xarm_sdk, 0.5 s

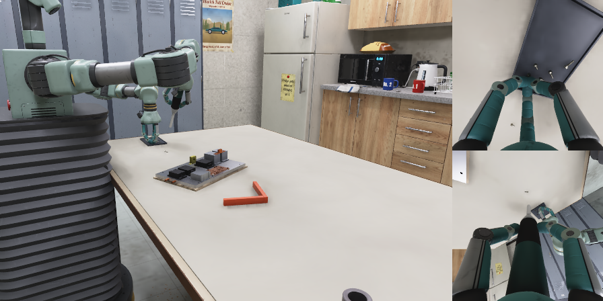R 490 -72 242, 5 60 -80, -41 74 53, 26, tips 0 -22 145, 22 13 146, -12 10 145. L 473 223 17, 0 0 -100, 66 75 0, 0, tips 0 5 146, 5 -1 145, -6 -4 146. Base. Camera -10 -1335 421, 48 83 -27, 87 -50 1
right.set_servo_cartesian([490.3, -71.7, 242.4, 146.6, 16.3, -161.8])
right.set_gripper_position(156)
right.move_thumb(0.0, -22.1, 145.0)
right.move_index(22.1, 12.5, 145.6)
right.move_middle(-12.4, 9.5, 144.7)
left.set_servo_cartesian([472.6, 222.8, 17.5, 179.9, 0.2, 138.9])
left.set_gripper_position(0)
left.move_thumb(0.0, 5.3, 145.9)
left.move_index(5.0, -1.3, 145.4)
left.move_middle(-5.5, -3.7, 146.4)
base.move(0.0, 0.0, 0.0)

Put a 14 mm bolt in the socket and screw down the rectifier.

right.set_servo_cartesian([490.1, -71.9, 243.4, 146.6, 16.3, -161.8])
right.set_gripper_position(65)
right.move_thumb(1.0, 6.6, 128.2)
right.move_index(-14.9, -9.5, 117.7)
right.move_middle(18.6, -9.6, 118.7)
left.set_servo_cartesian([471.7, 223.7, 28.8, 179.9, 0.1, 138.9])
left.set_gripper_position(273)
left.move_thumb(0.0, -24.2, 123.1)
left.move_index(-29.6, 16.9, 109.8)
left.move_middle(30.3, 17.4, 109.5)
base.move(0.0, 0.2, 0.0)
